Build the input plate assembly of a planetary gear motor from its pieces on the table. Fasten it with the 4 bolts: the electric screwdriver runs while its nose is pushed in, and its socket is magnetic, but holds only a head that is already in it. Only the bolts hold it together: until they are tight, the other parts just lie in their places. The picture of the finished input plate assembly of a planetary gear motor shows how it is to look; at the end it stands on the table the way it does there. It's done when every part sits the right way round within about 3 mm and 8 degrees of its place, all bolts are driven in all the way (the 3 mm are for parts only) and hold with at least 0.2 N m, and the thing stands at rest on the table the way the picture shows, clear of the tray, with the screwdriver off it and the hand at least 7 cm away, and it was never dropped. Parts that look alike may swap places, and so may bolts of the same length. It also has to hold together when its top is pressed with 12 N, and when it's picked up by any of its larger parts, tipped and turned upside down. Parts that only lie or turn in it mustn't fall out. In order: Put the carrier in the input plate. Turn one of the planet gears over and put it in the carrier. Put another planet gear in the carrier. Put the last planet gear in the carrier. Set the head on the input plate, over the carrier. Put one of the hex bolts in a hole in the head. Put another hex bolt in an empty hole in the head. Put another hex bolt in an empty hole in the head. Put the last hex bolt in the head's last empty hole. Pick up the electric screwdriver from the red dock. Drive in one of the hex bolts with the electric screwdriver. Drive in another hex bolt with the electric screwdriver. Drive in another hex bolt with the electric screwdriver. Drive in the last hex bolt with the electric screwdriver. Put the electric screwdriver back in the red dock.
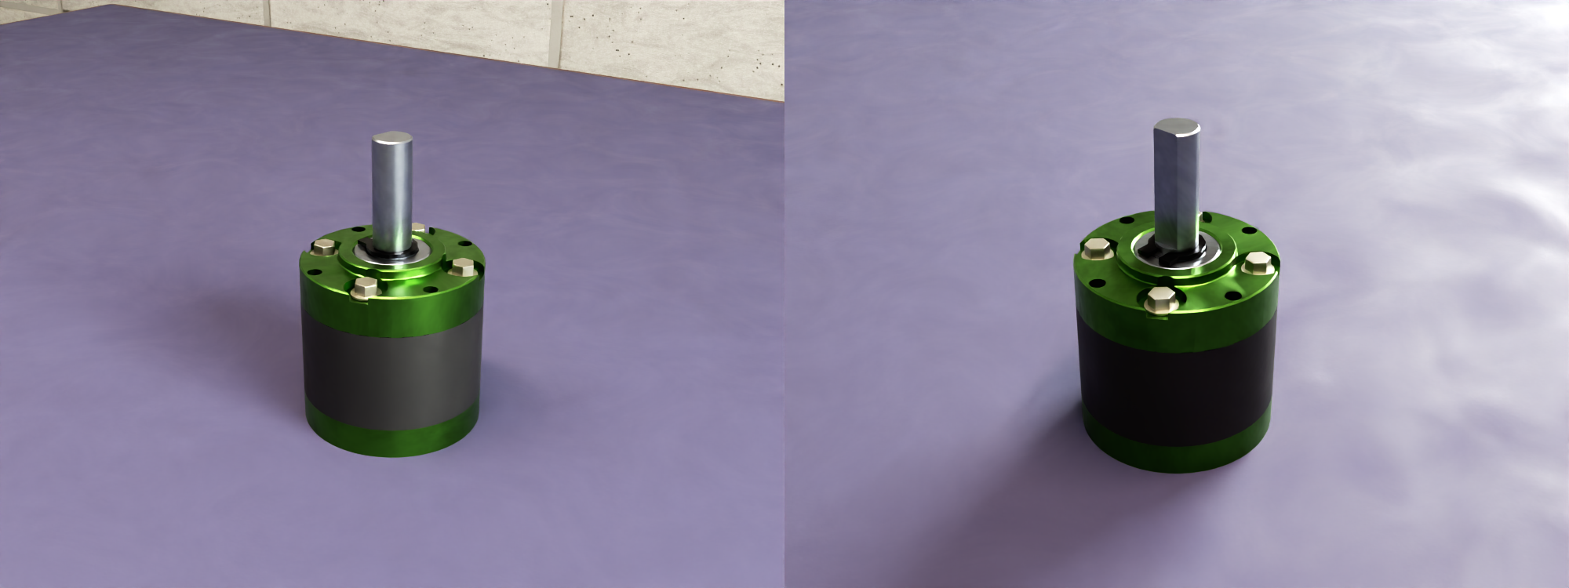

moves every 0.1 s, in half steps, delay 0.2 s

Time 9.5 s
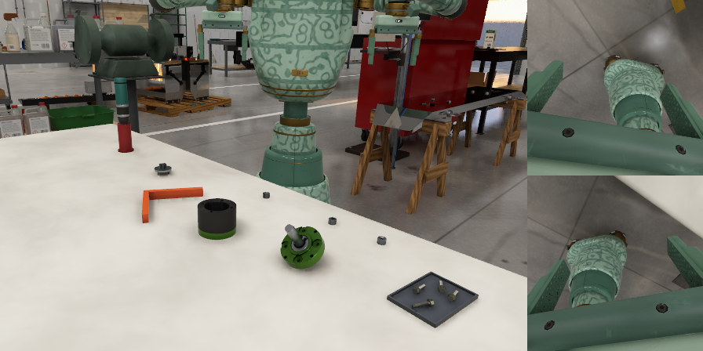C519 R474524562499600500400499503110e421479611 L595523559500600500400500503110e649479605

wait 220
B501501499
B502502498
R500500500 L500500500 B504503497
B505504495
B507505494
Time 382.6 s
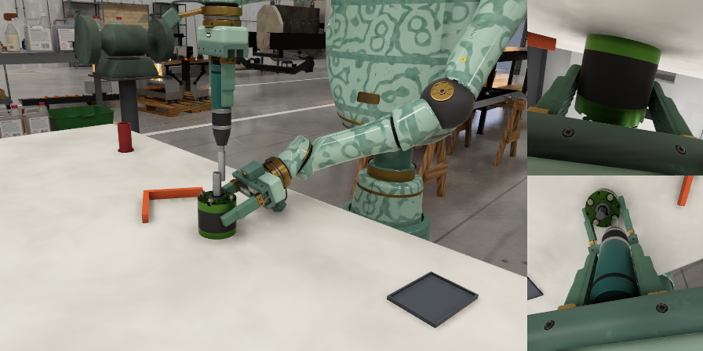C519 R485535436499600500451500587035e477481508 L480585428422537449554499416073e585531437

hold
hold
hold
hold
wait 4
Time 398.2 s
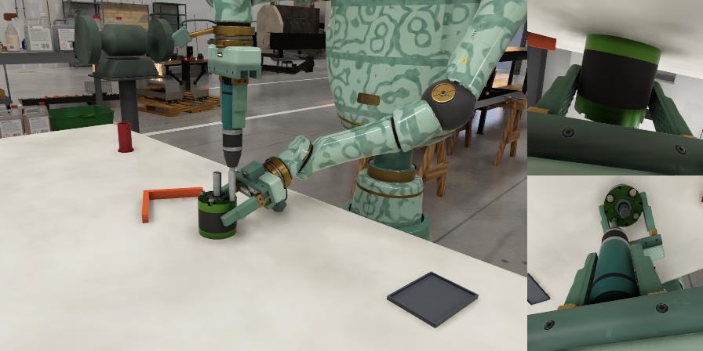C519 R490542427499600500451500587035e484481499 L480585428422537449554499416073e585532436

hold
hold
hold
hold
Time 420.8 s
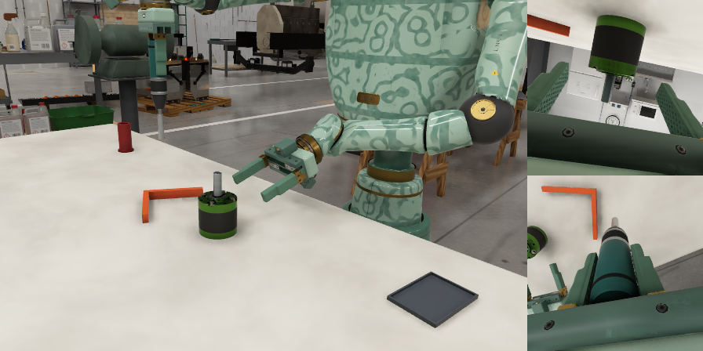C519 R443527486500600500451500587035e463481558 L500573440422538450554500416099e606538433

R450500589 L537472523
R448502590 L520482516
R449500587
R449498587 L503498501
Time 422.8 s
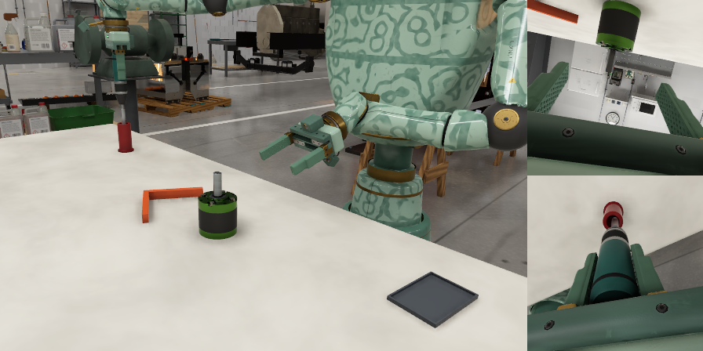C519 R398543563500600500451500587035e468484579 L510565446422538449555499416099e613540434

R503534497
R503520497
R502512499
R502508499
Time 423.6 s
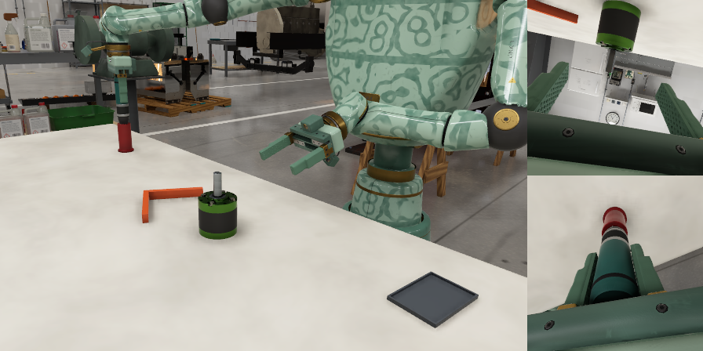C519 R398556562500600500451500587035e468488576 L510565446422538449555499416099e613540434

R501498502
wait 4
R501500502502500499525
hold
hold
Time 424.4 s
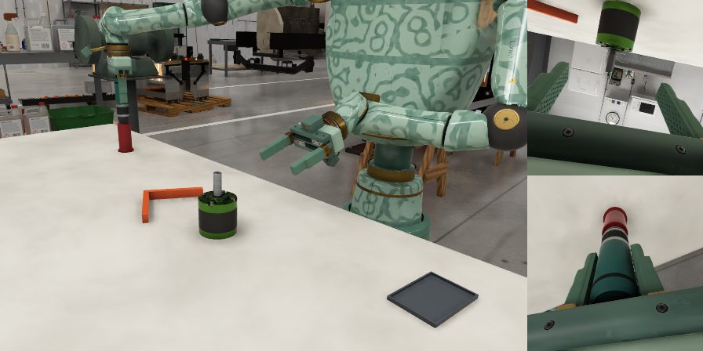C519 R398556562500600500451500587038e468488576 L510565446422538449555500416099e613540434

R500500500
R500498500
R502486499
R503470501
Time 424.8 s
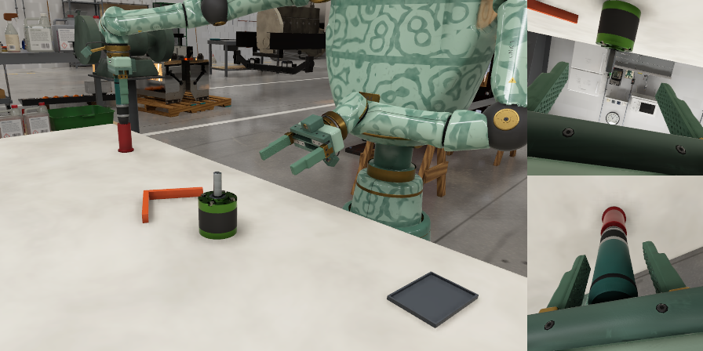C519 R398556563500600501451499587060e468488575 L510565446422538449555499416099e613540434

R503448501
R500432500498500501500
R500424500
R501426502
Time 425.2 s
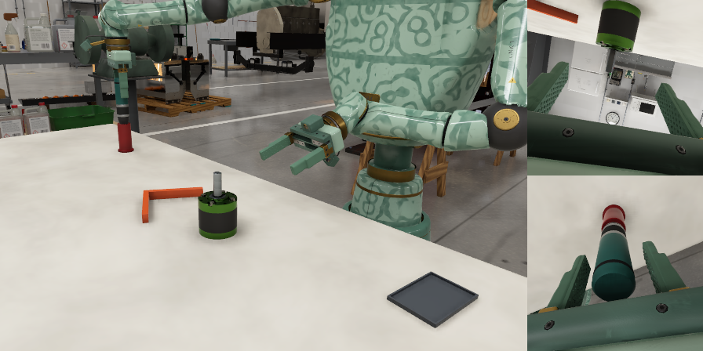C519 R398548563500600501451499587060e468484579 L510565446422537449555499416099e613540434

R500442500
R501462502
R500482500
hold
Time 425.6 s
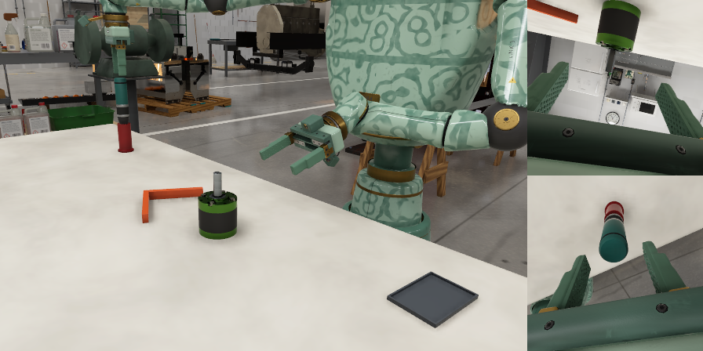C519 R398534563499600500451500587060e468480581 L510565446422537449555499416099e613540434

hold
hold
hold
hold
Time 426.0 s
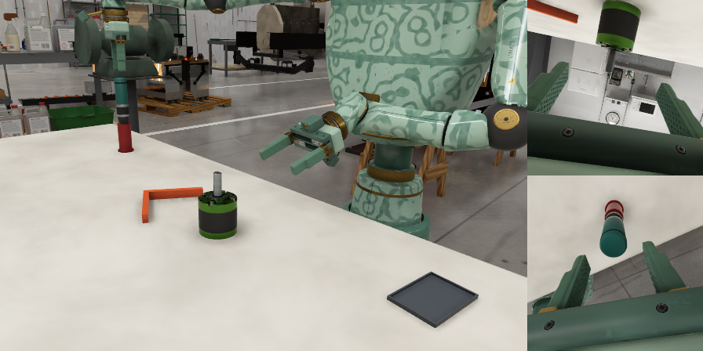C519 R398533563500600500451500587060e468480581 L510565446422538449555499416099e613540434

hold
hold
hold
hold
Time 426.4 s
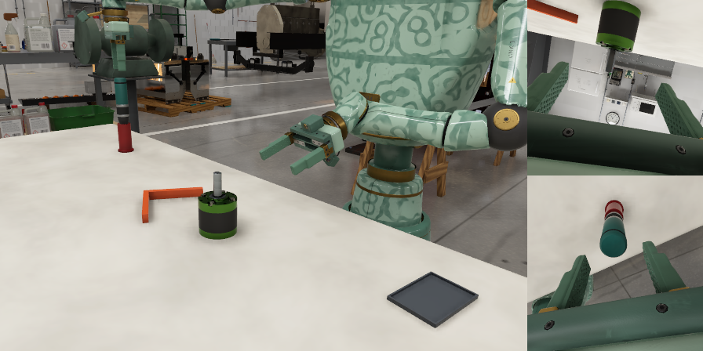C519 R398533563500600500451500587060e468480581 L510565446422538449555499416099e613540434

hold
hold
hold
hold
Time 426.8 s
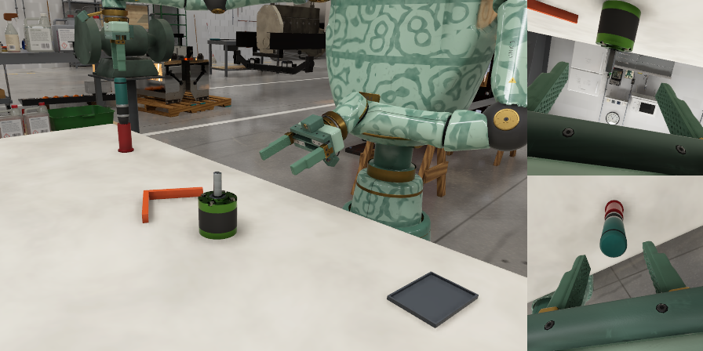C519 R398533563500600500451500587060e468480581 L510565446422538449555499416099e613540434

done
